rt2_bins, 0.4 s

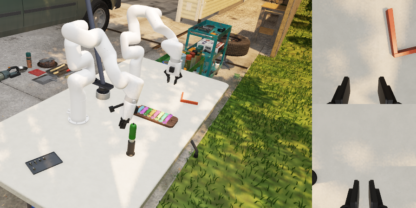R 372 -318 94, -13 -22 -97, -75 66 -5, 15. L 390 301 150, 0 0 -100, 100 4 0, 45. Camera 1058 -1475 1010, -35 80 -49, 88 46 12

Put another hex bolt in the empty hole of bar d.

0 108 56 128 104 152 68 212 128 128 128 128 128 128 127
